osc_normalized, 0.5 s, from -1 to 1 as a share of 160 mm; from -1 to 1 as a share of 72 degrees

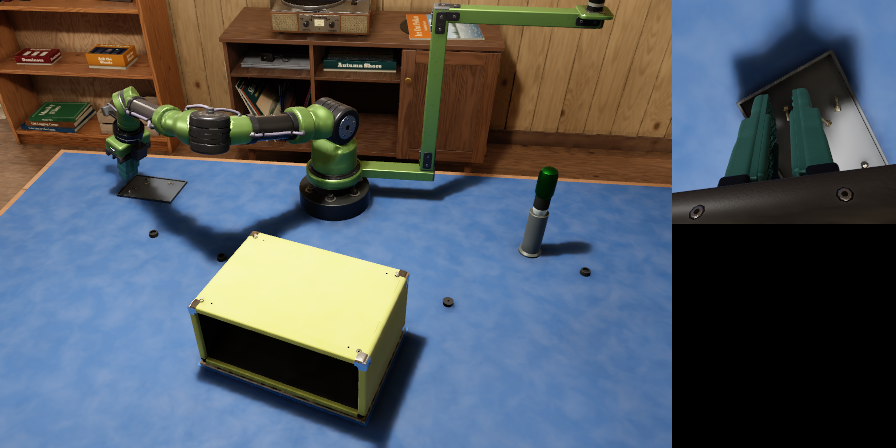R 7 -517 53, -16 -30 -94, -90 43 1, 15. Camera 1140 166 814, -78 -11 -61, -13 99 -1

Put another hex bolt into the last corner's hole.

[-0.003, -0.004, -0.039, -0.004, -0.005, -0.032, 0.68]
